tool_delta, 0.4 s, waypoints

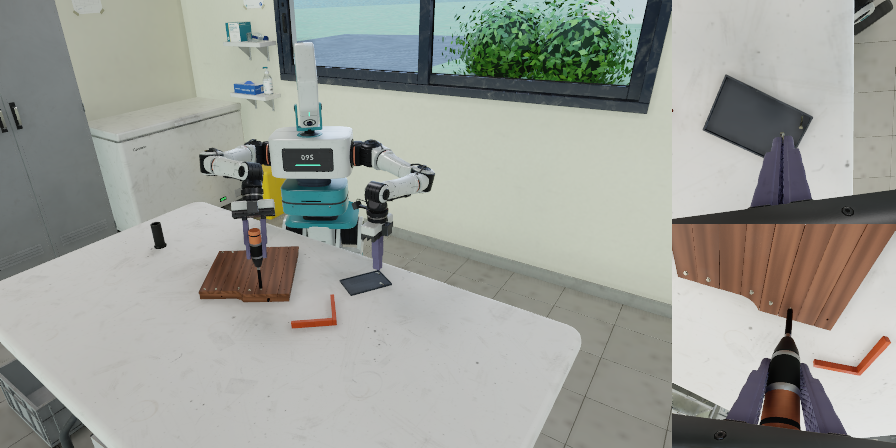R -273 710 1272, 5 84 -54, 99 1 12, 36. L 101 816 1361, 0 100 0, 55 0 83, 2. Base. Camera 875, -2 44 90, 100 4 0

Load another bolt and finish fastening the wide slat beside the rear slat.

R503501504500500500464 L500500483500500500498 B500500500
